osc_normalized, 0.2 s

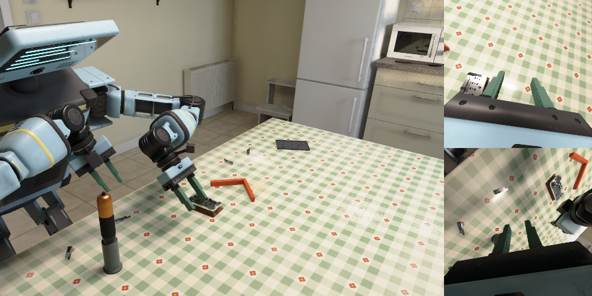R 382 67 930, 29 35 -89, 33 84 43, 30. L 552 220 862, 67 8 -74, 12 -99 0, 56. Base. Camera 1113 -455 1429, -52 74 -41, 81 59 3

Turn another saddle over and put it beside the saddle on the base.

[-0.019, 0.014, -0.040, -0.052, -0.058, 0.206, 0.46, 0.000, 0.000, 0.000, 0.000, 0.000, 0.000, -0.01, 0.000, 0.000, 0.000]
